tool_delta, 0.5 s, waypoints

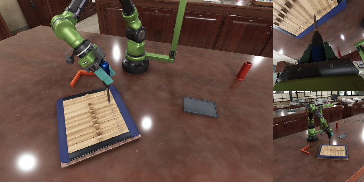R -95 334 461, 57 82 -2, 5 -1 100, 40. Camera 508, 2 66 75, 100 -2 0

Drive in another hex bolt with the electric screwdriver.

R496490499500500500490
